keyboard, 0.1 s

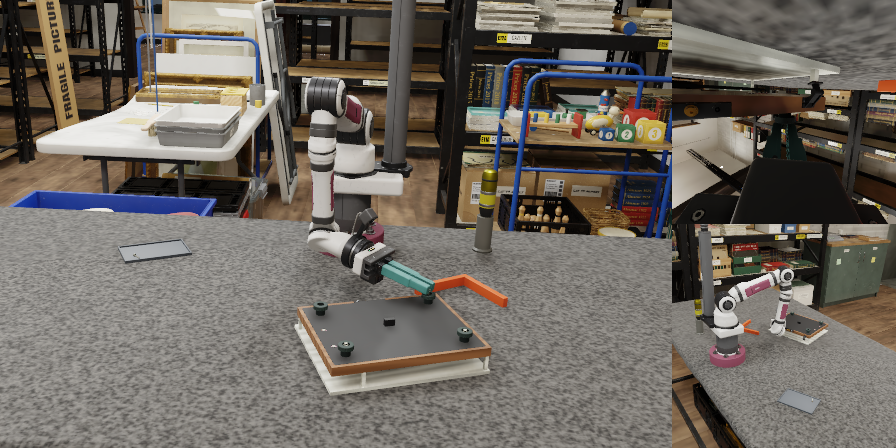R 183 531 1195, 78 15 -60, 62 -4 79, 6. Camera 608, 1 33 94, 100 -4 0

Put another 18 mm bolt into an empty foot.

> z14
